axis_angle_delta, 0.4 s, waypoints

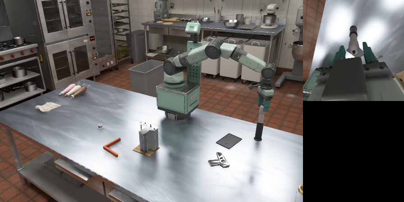R 19 599 228, 0 0 -100, 73 68 0, 55. Camera 1507 891 947, -72 -54 -43, -59 81 -4

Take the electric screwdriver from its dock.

position: 0.0 -0.1 -3.4; rotation: 0.94 0.17 -0.30 0.1
